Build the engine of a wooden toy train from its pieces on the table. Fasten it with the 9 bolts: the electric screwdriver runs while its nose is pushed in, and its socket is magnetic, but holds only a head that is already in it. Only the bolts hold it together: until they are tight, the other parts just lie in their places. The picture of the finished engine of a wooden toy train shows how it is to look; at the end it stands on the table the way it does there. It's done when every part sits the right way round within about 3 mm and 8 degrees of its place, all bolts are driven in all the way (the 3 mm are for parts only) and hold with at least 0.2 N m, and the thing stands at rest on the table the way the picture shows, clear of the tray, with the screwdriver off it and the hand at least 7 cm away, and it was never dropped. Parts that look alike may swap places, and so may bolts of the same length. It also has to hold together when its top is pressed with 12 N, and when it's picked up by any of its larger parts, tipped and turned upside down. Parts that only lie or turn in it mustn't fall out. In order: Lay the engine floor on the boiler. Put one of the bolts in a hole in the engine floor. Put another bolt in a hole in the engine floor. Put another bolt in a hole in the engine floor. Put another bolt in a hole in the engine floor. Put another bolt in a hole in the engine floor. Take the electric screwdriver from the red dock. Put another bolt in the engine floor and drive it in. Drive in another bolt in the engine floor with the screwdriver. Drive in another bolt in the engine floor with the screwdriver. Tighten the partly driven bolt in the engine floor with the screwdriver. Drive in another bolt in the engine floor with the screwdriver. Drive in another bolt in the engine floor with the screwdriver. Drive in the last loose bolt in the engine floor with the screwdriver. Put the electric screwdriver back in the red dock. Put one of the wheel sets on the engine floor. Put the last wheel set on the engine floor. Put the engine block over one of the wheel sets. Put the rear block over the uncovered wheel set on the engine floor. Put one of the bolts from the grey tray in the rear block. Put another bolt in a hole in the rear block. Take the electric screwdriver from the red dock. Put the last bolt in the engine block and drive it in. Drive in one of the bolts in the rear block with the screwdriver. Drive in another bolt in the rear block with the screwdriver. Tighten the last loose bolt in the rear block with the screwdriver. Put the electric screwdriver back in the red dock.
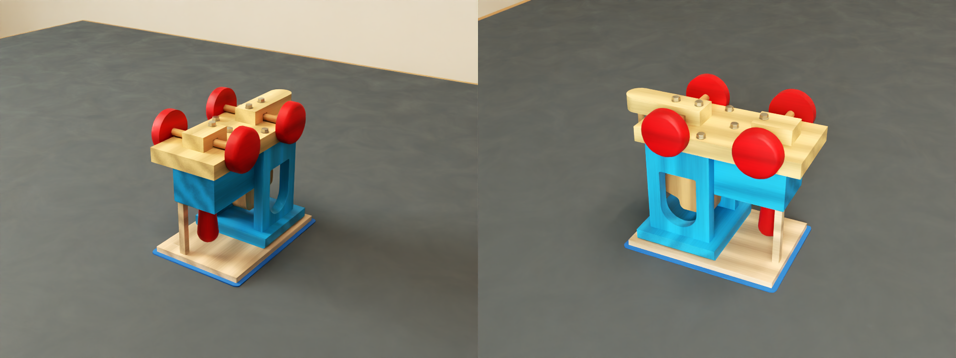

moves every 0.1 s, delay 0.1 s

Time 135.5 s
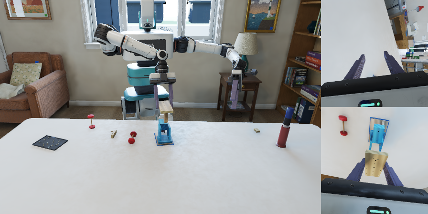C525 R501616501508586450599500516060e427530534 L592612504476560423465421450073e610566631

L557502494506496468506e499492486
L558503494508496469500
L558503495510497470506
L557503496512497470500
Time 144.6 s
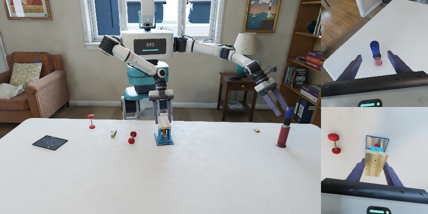C525 R500642509508586450599500516060e432543531 L650618496549571449427501432089e603565604

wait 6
R500500500500500500514
R500500500500500500512
hold
hold
hold
hold
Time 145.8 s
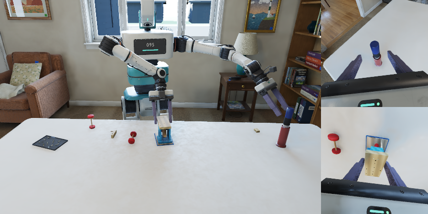C525 R500642509508586450599500516074e432543531 L650618496549571449427501432089e603565604

hold
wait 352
R501498500
R501494500
R500488500
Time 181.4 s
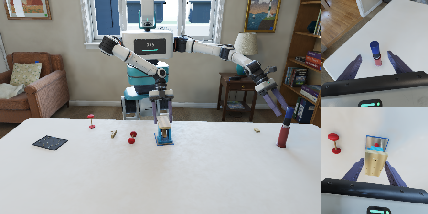C525 R500641509508586450599500516072e432543531 L650618496549571449427501432089e603565604

R499482501
R498475504
R496471506500501499503
R490474505501506497500
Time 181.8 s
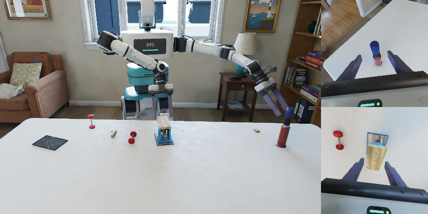C525 R499630511509586450599499516072e429536532 L650618496549571449427501432089e603565604

R481482503503513494496e479487501
R470492499505521489500
R460501495506527486490
R453507494507531485500
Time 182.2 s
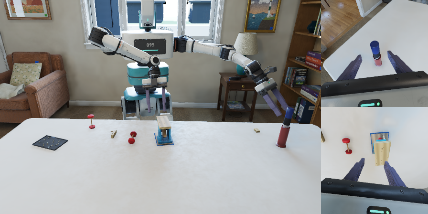C525 R487626511508588453598484486065e415534531 L650618496549571449427501432089e603565604

R450509494507533484497
R452509495507533485500
R454508495507534486500e453510510
R453508494507534486500
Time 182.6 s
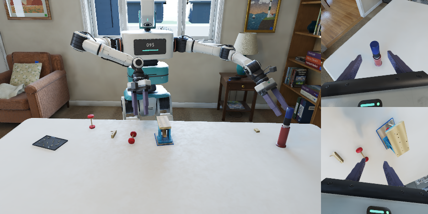C525 R466629508507591459572467439062e392539534 L649618496549571449427501432089e603565604

R452508493507534487495
R453508494507534488500
R454506495506535488497
R452506495506535489500e462508526
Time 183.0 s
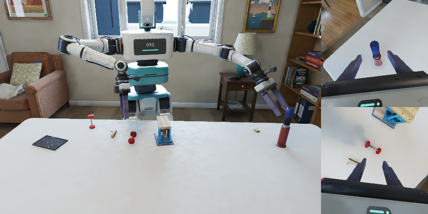C525 R448632506506594465530465411054e376544540 L649618496549571449427501432089e603565604

R451506495506535489497
R452507495506535490500
R453508495506535490497
R453507494506535491500
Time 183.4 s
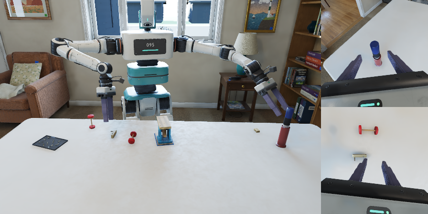C525 R424636503505596472467475409048e357550556 L650618496549571449427501432089e603565604

R452507494506536492497
R452508494506536493500
R453508494506536493500
R454507494505536493500e490502517
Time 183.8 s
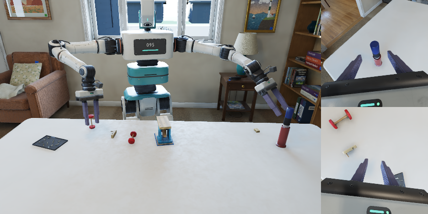C525 R403639500503598479421490439045e350553566 L650618496549571449427501432089e603565604

R453507495505536494495
R454506495505536495500
R454507495505536496497
R453506495505536496500
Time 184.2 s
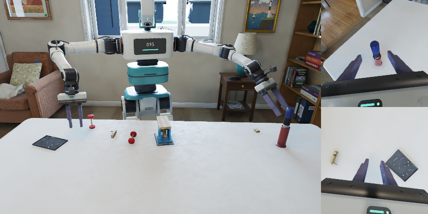C525 R382642497502599485401501490037e347554571 L650618496549571449427501432089e603565604

R452506495505536497497
R452506496505537497500
R453506496505537498497
R453506496505536499500
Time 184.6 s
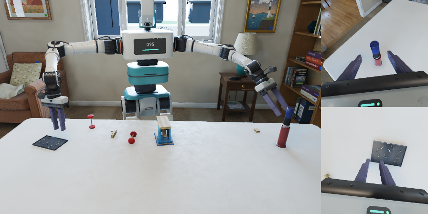C525 R361645496501600493411504545031e347555571 L649618496549571449427501432089e603565604

R453507496504536500500
R456510495504534500500e508499485
R461512495504530500500
R472516495502521501500
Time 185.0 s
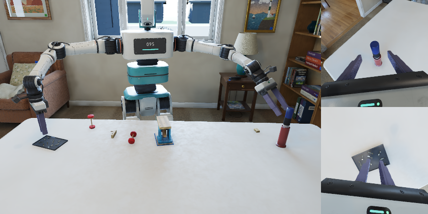C525 R342649493501600499445501583031e350556564 L650618496549571449427501431089e603564604

R483521497501512502503
R492518499500505501500
R497513500
R499507500
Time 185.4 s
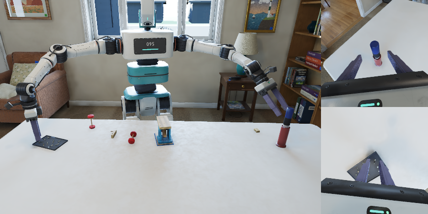C525 R337656493500600500455500589034e353559560 L650618496549571449427501432089e603564604

R500502500500500501494
hold
R500500500
R499500500500500500504
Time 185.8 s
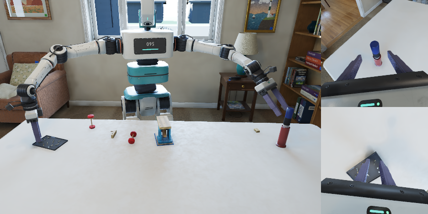C525 R337657493499600500455499589034e354559560 L650618496549571449427501432089e603564604

hold
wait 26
R500500500500500500503
R500501500
R500502500500500500492
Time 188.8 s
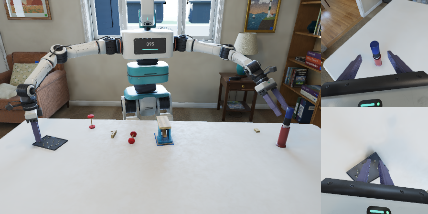C525 R337657493499600500455499589028e354559560 L650618496549571449427501432089e603564604

R501503500
R501505500500501500483
R501506500
R500506500
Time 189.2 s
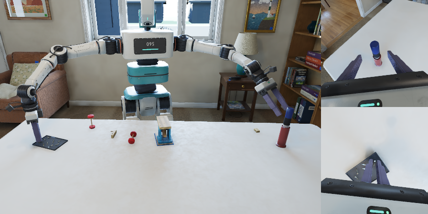C525 R337659493499600500456499590014e354560559 L650618496549571449427501432089e603564604

R500506499
R500506499
R500506500
R500506500500500500503
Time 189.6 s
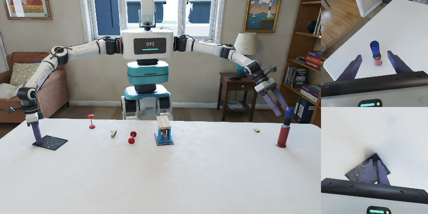C525 R338662493499600500456499590014e355561558 L650618496549571449427501432089e603564604

R500504500
R501502500
R501503500
R501503499500500500496
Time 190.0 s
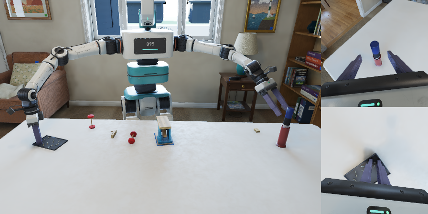C525 R337662493499600500456499590016e355562558 L650618496549571449427501432089e603564604

hold
hold
hold
hold
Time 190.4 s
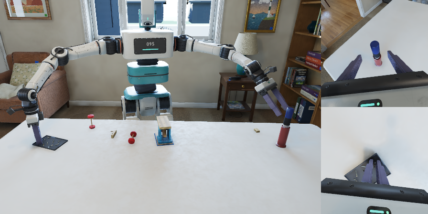C525 R338662493500600500456500590012e356562558 L650618496549571449427501432089e603564604

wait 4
R500503501500500500488
hold
hold
hold
R500503500
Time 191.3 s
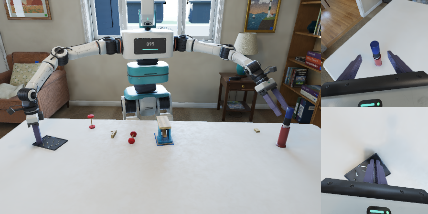C525 R338662493500600500456500590006e355562558 L650618496549571449427501432089e603564604

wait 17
R500501500
R500497500
R502487500
R505477500500498499500
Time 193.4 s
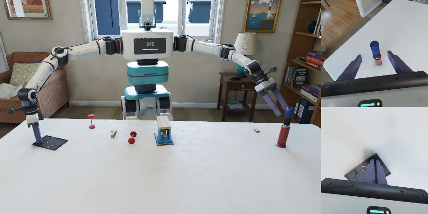C525 R338661493499600500456500590006e354560559 L649618496549571449427501432089e603564604

R514475501499494496500
R526478501497489493500
R539484499495484491500
R548489499494481490500
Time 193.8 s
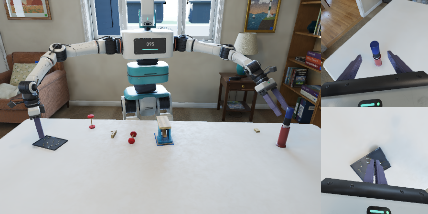C525 R346651493506600497445506583006e350557566 L650618496549571449427501432089e603564604

R552491498493480489500
R552493499491480489500
R553493500490480489500
R554491499489480489500
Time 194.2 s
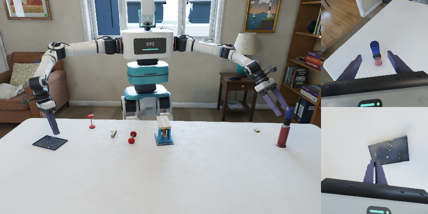C525 R369647492524597490425525561006e347557570 L650618496549571449427501432089e603564604

R553490499489480490500
R552491500488481490500
R552491500487481490500
R552491499486482491500
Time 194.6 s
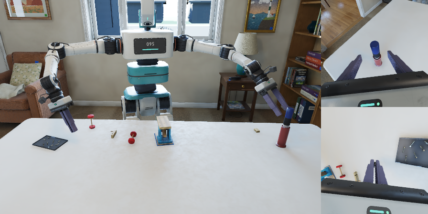C525 R393643492542589483416545531006e346557572 L650618496549571449427501432089e603564604

R553490499484482492500e501499497
R553490499484483492500
R552490500483484492500
R550490501482484492500
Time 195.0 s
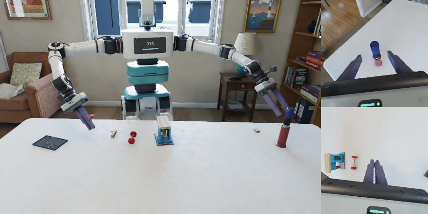C525 R413639492556580477418557500006e347557571 L650618496549571449427501432089e603564604

R549490500481485493500
R549491500481486493500
R550491499481486494500
R550491499480487494500
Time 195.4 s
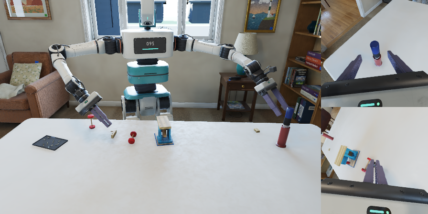C525 R438635492571564471430560461006e350561566 L650618496549571449427501432089e603564604

R551490500479488494500e511514486
R551489500478489494500
R550489500477490495500
R550489501477491495500
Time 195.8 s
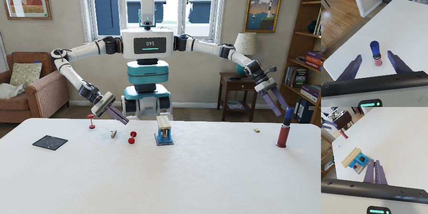C525 R461630492582547467445548432006e355570560 L650618496549571449427501432089e603564604

R550489500477492495500
R550490500477493495500
R549491500477494495500
R546492499478495495500
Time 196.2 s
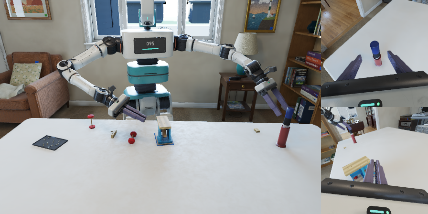C525 R483626493589528464457524413006e366588558 L650618496549571449427501432089e603564604

R537497500482497496500
R526504501487498498500
R513508502493499499500
R504508501
